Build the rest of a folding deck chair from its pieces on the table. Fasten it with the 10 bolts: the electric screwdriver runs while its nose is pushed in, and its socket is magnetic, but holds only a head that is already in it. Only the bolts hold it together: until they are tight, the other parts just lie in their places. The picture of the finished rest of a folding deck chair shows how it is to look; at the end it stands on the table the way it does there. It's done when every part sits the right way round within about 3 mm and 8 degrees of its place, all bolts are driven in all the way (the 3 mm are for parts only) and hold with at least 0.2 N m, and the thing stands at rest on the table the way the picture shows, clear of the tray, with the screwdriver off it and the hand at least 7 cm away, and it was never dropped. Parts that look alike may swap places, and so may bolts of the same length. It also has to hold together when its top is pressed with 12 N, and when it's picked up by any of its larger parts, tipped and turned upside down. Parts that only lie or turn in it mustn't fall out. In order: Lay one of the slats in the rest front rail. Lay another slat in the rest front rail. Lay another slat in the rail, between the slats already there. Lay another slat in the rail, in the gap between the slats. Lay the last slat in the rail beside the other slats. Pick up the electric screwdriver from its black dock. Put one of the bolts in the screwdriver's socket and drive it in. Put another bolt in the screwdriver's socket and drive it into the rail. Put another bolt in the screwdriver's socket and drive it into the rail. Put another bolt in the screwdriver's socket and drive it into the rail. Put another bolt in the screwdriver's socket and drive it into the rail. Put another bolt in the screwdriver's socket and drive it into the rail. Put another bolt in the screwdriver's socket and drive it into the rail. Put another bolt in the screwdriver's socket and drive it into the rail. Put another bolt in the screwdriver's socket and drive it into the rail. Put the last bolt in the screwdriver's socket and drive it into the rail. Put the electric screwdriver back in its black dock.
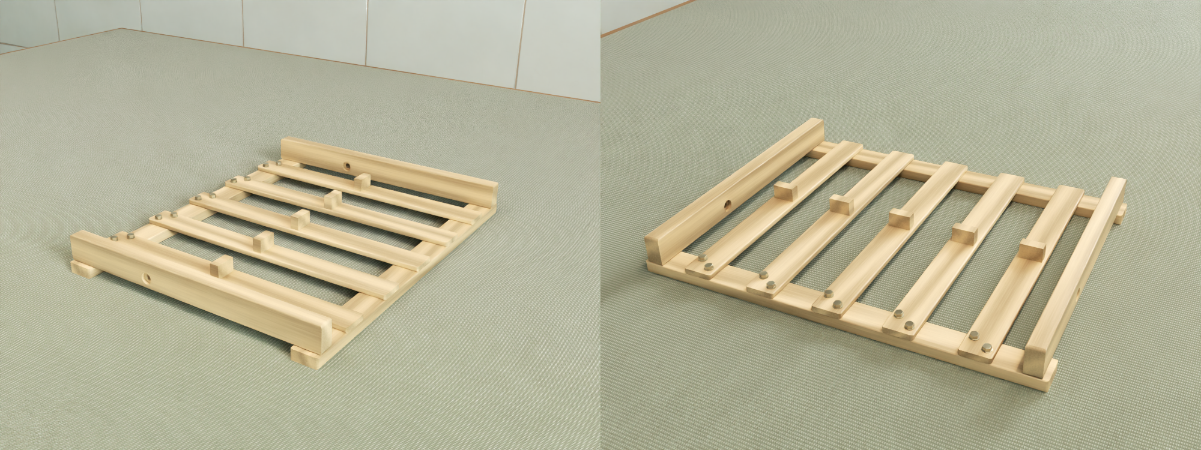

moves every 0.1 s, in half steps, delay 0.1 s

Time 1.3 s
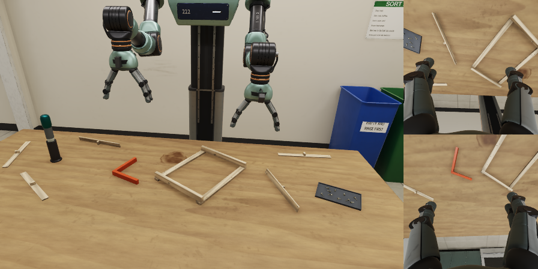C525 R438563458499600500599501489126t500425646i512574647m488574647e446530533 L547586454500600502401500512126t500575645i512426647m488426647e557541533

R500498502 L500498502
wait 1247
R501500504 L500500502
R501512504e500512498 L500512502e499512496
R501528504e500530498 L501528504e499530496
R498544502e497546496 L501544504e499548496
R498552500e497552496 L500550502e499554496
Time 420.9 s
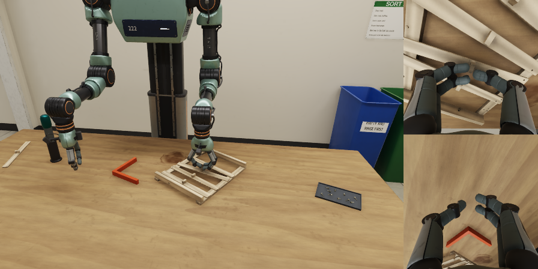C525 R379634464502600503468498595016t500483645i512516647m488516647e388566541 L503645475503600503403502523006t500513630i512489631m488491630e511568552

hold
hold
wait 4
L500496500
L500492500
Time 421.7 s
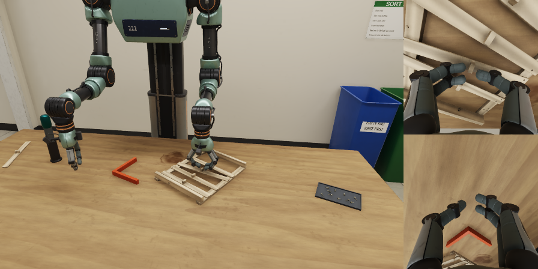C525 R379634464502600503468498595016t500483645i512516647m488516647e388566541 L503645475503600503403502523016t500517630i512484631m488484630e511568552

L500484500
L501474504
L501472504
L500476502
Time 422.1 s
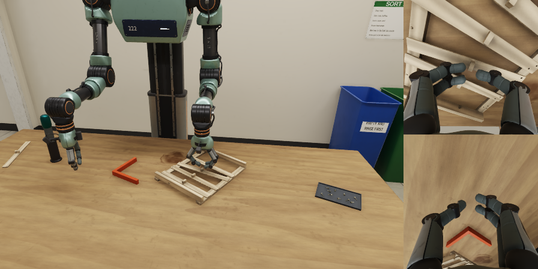C525 R379634464502600503468498595016t500483645i512516647m488516647e388566541 L503642475503600503403502523016t500517630i512484631m488484630e511568553

L500484500
hold
hold
hold
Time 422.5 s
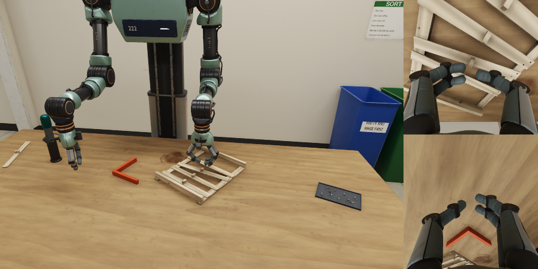C525 R379634464502600503468498595016t500483645i512516647m488516647e388566541 L503639475503600503403502523016t500517630i512484631m488484630e511568553

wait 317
L500498502498498500500t500498500i500502500m500501501
L500498502498494500500
L499500504498488502500i500501499m500501500
L499502504499484504500
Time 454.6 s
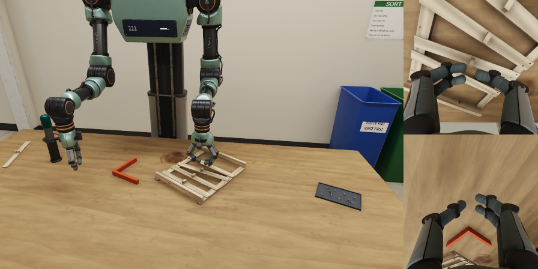C525 R379634464502600503468498595016t500483645i512516647m488516647e388566541 L503639475503600502402502521014t500516630i512485631m488485631e511568553

L499506504499482504500
L499506504498484502500
L500506502498490502500
L500504502
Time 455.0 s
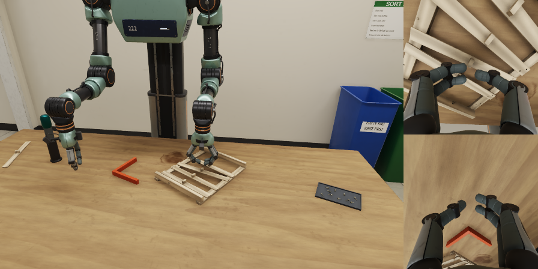C525 R379634464502600503468498595016t500483645i512516647m488516647e388566541 L503640476500600502401500510013t500515630i512485630m488485630e512568554

L500502502498498500500
hold
L500498502
hold
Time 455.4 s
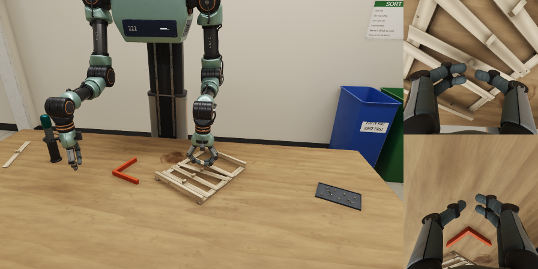C525 R379634464502600503468498595016t500483645i512516647m488516647e388566541 L503641476499600501400499508013t500515630i512485630m488485630e513568555

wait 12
L500502502
L500506500
L500514500
L500520502
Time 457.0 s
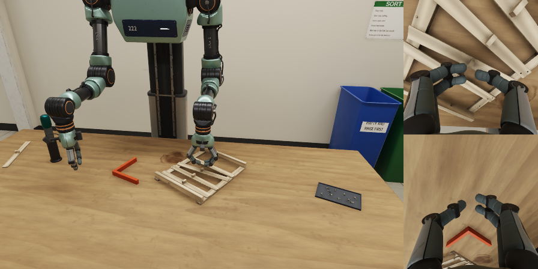C525 R379634464502600503468498595016t500483645i512516647m488516647e388566541 L503641476499600501400499508013t500515630i512485630m488485630e513568554

L500522502
L500520502
L500514502
L500510502
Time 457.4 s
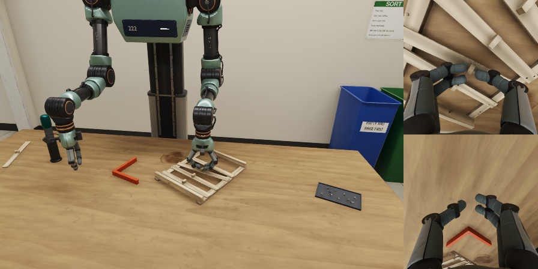C525 R379634464502600503468498595016t500483645i512516647m488516647e388566541 L503646476499600501400499508013t500515630i512485630m488485630e512568553

hold
hold
Lt500499500i500501500m500501500
Lt500496500i500505500m500505500
Lt500496500
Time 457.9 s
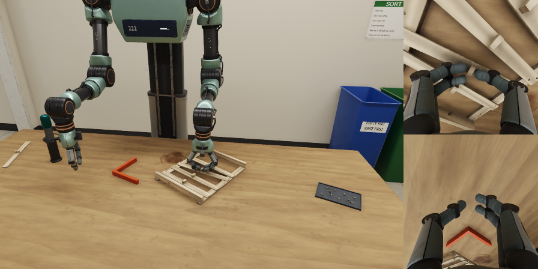C525 R379634464502600503468498595016t500483645i512516647m488516647e388566541 L503647476499600501400499508012t500515630i512486630m488486630e512568553

Lt500496500i500505500m500505500
Lt500496500i500505500m500505500
Lt500496500i500505500m500505500
Lt500501500i500501500m500502500
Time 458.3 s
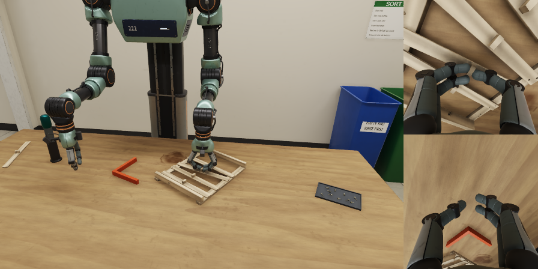C525 R379634464502600503468498595016t500483645i512516647m488516647e388566541 L503647476499600501400499508002t500510630i512491631m488492631e512568553

L500500502t500499498i500502498m500500499
Lt500498497i500503498m500500499
Li500502498
Lt500496498i500503498m500502499
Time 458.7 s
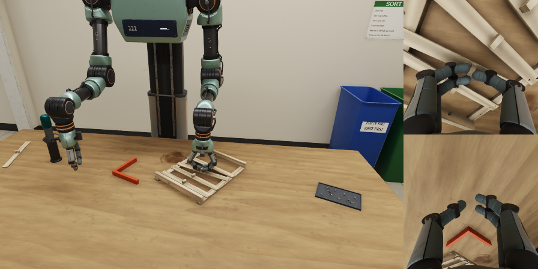C525 R379634464502600503468498595016t500483645i512516647m488516647e388566541 L503647476499600501400499508001t500511629i512491631m488493630e512568553

Li500503499
Lt500497499
L500496500
L500492500i500504498
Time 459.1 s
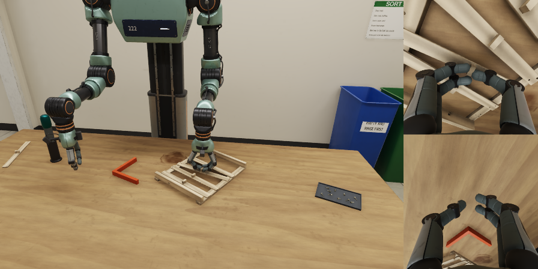C525 R379634464502600503468498595016t500483645i512516647m488516647e388566541 L503647476499600501400499508000t500510630i512491631m488495629e512568553

L500488502t500497498
L501484504
L498482502
L498482502
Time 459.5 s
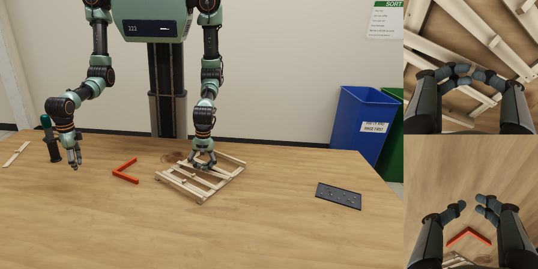C525 R379634464502600503468498595016t500483645i512516647m488516647e388566541 L503645476499600501400499508000t500510630i512491631m488495629e512568554

L498480502
L500478502502500500500
L500478500
L500480500
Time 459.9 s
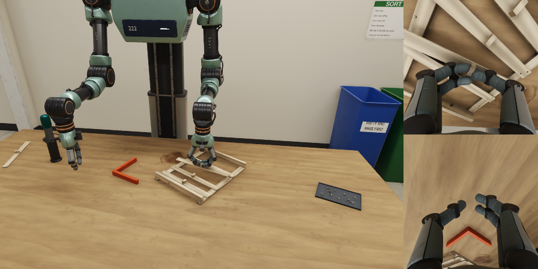C525 R379634464502600503468498595016t500483645i512516647m488516647e388566541 L502641476500600501400499508000t500510630i512491631m488495629e512568554

L500486502
Li500505498
hold
hold
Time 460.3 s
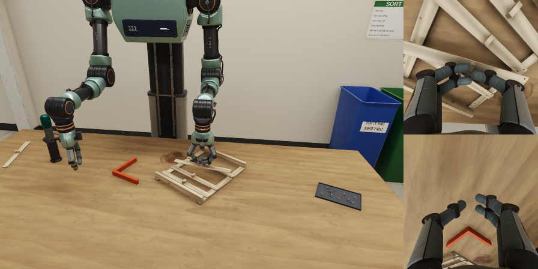C525 R379634464502600503468498595016t500483645i512516647m488516647e388566541 L502639476500600501400499508000t500510630i512491631m488495629e513568554

hold
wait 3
Li500505497
hold
Lt500497499
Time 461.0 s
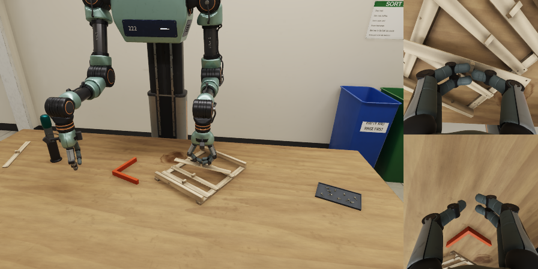C525 R379634464502600503468498595016t500483645i512516647m488516647e388566541 L502639476500600501400499508000t500510630i512491631m488495629e513568554

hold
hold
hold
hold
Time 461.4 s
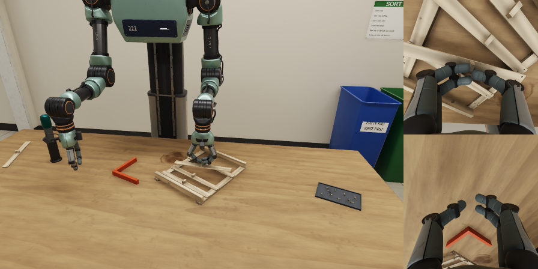C525 R379634464502600503468498595016t500483645i512516647m488516647e388566541 L502639476500600501400499508000t500510630i512491631m488495629e513568554

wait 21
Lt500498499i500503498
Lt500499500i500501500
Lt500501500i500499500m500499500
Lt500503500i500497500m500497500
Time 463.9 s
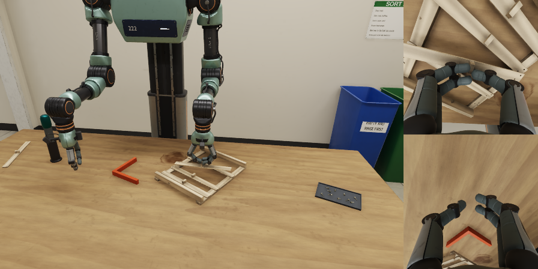C525 R379634464502600503468498595016t500483645i512516647m488516647e388566541 L502639476500600501400499508000t500510630i512491631m488495629e513568554

Lt500505500i500495500m500495500
Lt500507500i500493500m500491501
Lt500505499m500492501
Li500497499m500494501
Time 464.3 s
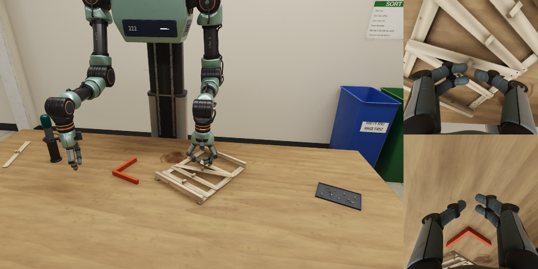C525 R379634464502600503468498595016t500483645i512516647m488516647e388566541 L502639476500600501400499508009t500515630i512487631m488490629e513568554

hold
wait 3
L500496502
L500492502
L500486502
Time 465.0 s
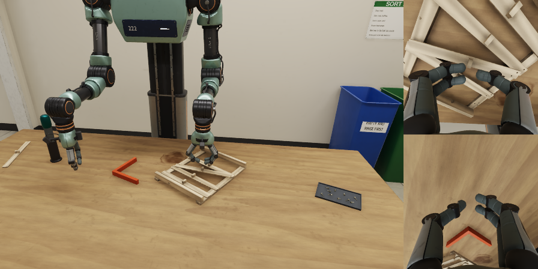C525 R379634464502600503468498595016t500483645i512516647m488516647e388566541 L502639476500600501400499508016t500517629i512484630m488484630e513568554

L500476502
L500470502
L500474502
L500482502
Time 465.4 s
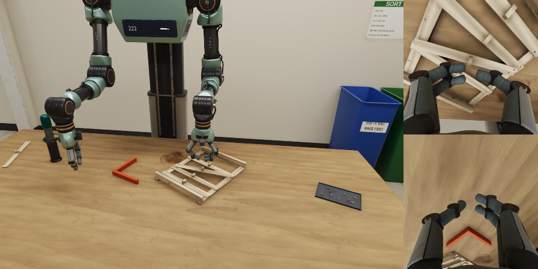C525 R379634464502600503468498595016t500483645i512516647m488516647e388566541 L502635476500600501400499508016t500517629i512484630m488484630e513567555

hold
hold
hold
hold
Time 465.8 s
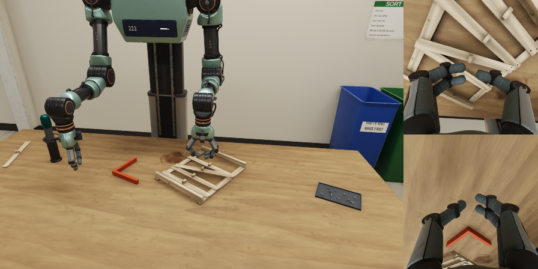C525 R379634464502600503468498595016t500483645i512516647m488516647e388566541 L503633476500600501400499508016t500517629i512484630m488484630e513567555

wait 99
Li500500501m500499501
Lt500506507i500494507m500493507
Lt500524516i500476516m500475516
Lt500542517i500461516m500461516
Lt500544509i500455509m500455509
Lt500532501
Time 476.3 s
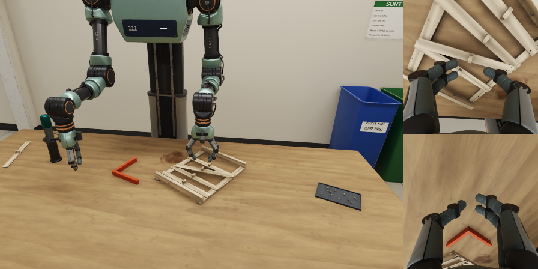C525 R379634464502600503468498595016t500483645i512516647m488516647e388566541 L503633476500600501400499508046t500532642i512469643m488469643e513567555

Lt500517498i500484498
Lt500509498i500491498m500491498
hold
Li500496499
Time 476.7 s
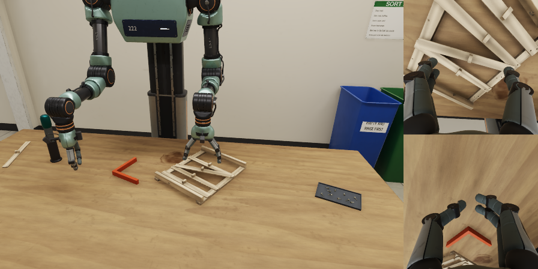C525 R379634464502600503468498595016t500483645i512516647m488516647e388566541 L503633476500600501400499508124t500572646i512431648m488431648e513567555

Lt500499500i500500499m500500499
L498498500500496500500t500495500i500505500m500505500
L498498500500488500500t500494500i500506500m500506500
L496500501500474500500t500490500i500508500m500507500
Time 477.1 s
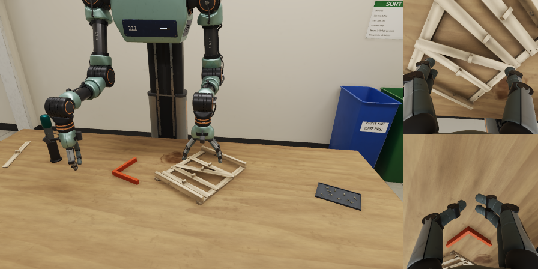C525 R379634464502600503468498595016t500483645i512516647m488516647e388566541 L503633476500600501400499508126t500574646i512428647m488428647e513567555

L492502503500460500500t500494502i500505502m500505502
L490502504498448500500t500488503i500510502m500510502
L488500504498438500500t500480503i500516503m500517503
L487500504500432500500t500483501m500514501
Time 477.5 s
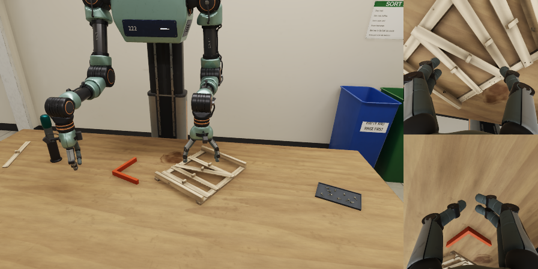C525 R379634464502600503468498595016t500483645i512516647m488516647e388566541 L501633476499600501401499486112t500564647i512436648m488436648e512568555

L487500504500432500500t500483499i500514500m500514500
L488502502500430500500t500492498i500507499m500507499
L488502502500430500500t500489497i500510498m500510498
L488506502500434500500t500492497i500509498m500509498
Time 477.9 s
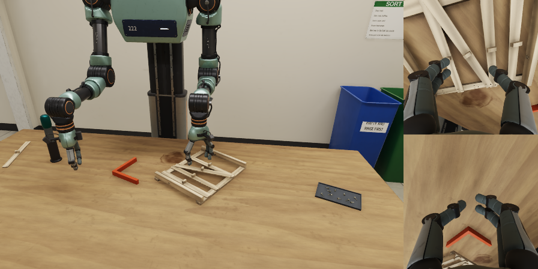C525 R379634464502600503468498595016t500483645i512516647m488516647e388566541 L499634477499600500422499437070t500542648i512455649m488455649e508568556

L488510504500436500500t500485496i500515497m500515497
L490516504500446500500t500482495i500519496m500519496
L492520503500458500500t500479493i500521495m500522495
L496520503498474500500t500486496i500516497m500516497
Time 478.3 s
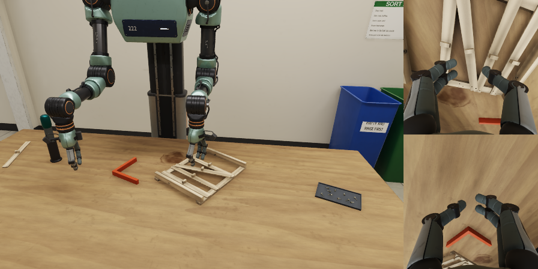C525 R379634464502600503468498595016t500483645i512516647m488516647e388566541 L496636477498600500457499410039t500526644i512470646m488470646e506568556

L498516502500486500500t500487496i500514497m500514497
L498508502t500490498i500511498m500510498
Lt500512506i500491504m500491504
L500500502t500516507
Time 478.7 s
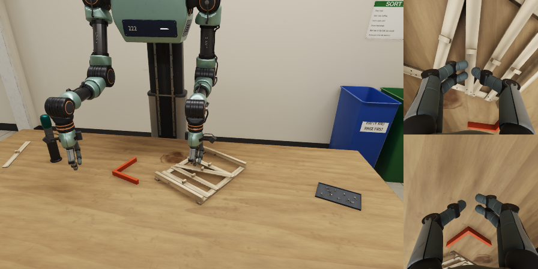C525 R379634464502600503468498595016t500483645i512516647m488516647e388566541 L496639477498600500469499405005t500510639i512487642m488488642e505568555

Li500489504
hold
hold
hold
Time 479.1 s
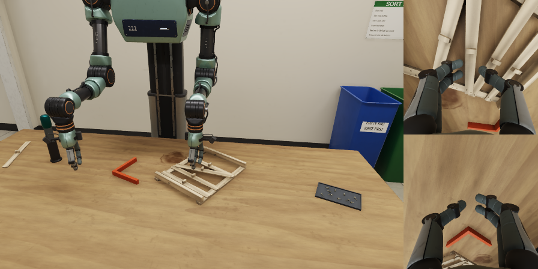C525 R379634464502600503468498595016t500483645i512516647m488516647e388566541 L495639477498600500469499405028t500523645i512478647m488478646e505568555

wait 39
L500502502
L502508502
L502514502
L500516502
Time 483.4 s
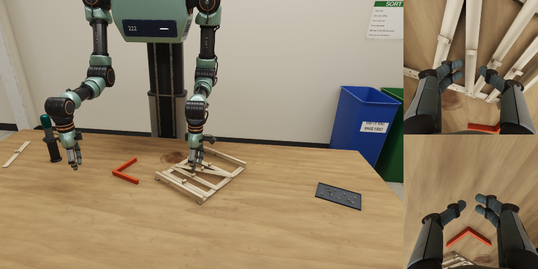C525 R379634464502600503468498595016t500483645i512516647m488516647e388566541 L496641477498600500469499405029t500524645i512478647m488477646e505568555

L500516502
L500516502
L500512502
L500510502
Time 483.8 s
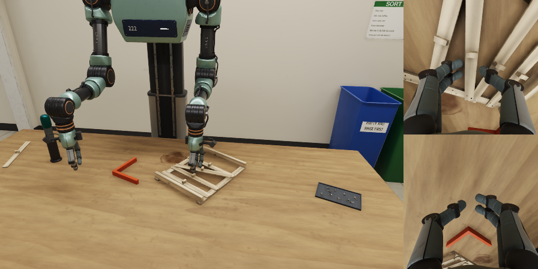C525 R379634464502600503468498595016t500483645i512516647m488516647e388566541 L496644478498600500469499405029t500524645i512478647m488477646e505568554

hold
hold
Lt500497500i500504500m500503500
Lt500496500i500506500m500504500
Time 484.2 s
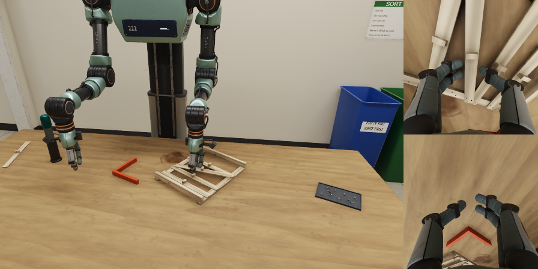C525 R379634464502600503468498595016t500483645i512516647m488516647e388566541 L496645478498600500469499405029t500524645i512478647m488477646e505568554

Lt500496500m500504500
Lt500496500i500506499m500504500
Lt500496500i500506499m500504500
Lt500495500i500506500m500504500
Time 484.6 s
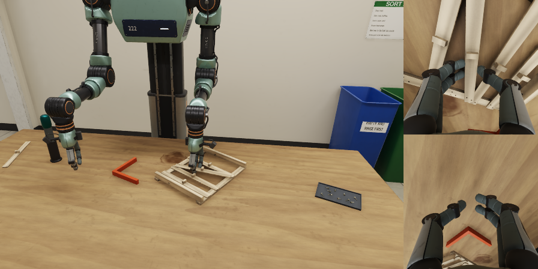C525 R379634464502600503468498595016t500483645i512516647m488516647e388566541 L496645477498600500469499405020t500520645i512483647m488482646e506568554

Lt500495500m500505500
Lt500495500i500506500m500505500
Lt500495500i500507499m500506500
Lt500495500i500507499m500506500
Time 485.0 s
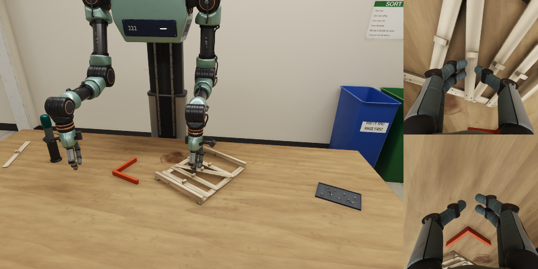C525 R379633464502600503468498595016t500483645i512516647m488516647e388566541 L496644477498600499469499405014t500516645i512485647m488484647e505568554

Lt500495500i500506500m500506500
Lt500496500i500505500m500506500
Lt500496500i500505500m500506500
Lt500496500m500506500
